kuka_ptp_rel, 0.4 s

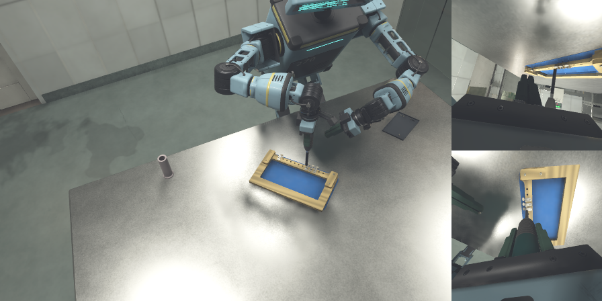R joints 142 48 -106 101 104 -86 1, 526 -260 184, 1 0 -100, 76 -65 1, 36. L joints 100 12 -77 83 110 -58 125, 469 -135 100, -29 -76 -58, 93 -36 0, 2. Torso joints 349. Base. Camera 1320 -745 1197, -65 14 -75, 33 93 -12

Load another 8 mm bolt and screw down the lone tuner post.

R: PTP_REL {A1 1.70, A2 -0.66, A3 1.34, A4 1.77, A5 0.94, A6 -1.59, A7 -5.41}
R: GRIP(0.0)
L: PTP_REL {A1 -0.48, A2 -0.04, A3 -0.13, A4 -0.26, A5 -0.02, A6 0.12, A7 -0.41}
L: GRIP(0.0)
SET_torso({t1 3.5})
